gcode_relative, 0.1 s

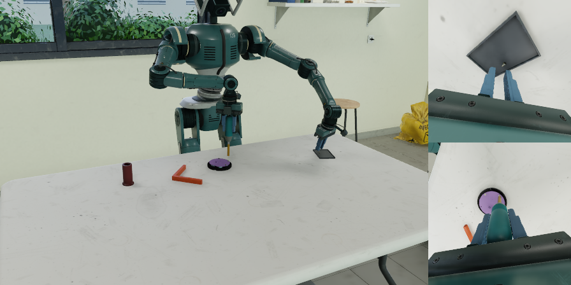R 411 -92 935, 0 0 -100, 63 77 0, 33. L 458 391 795, -31 -1 -95, 28 -96 -8, 18. Base. Camera 1942 -875 1491, -85 40 -34, 42 91 1

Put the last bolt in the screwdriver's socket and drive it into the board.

T1 G91 G1 X0.0 Y0.0 Z0.0 A0.0 B0.0 C0.0 S15.3
T2 G91 G1 X0.1 Y0.1 Z-0.6 A1.5 B-1.3 C6.0 S17.8
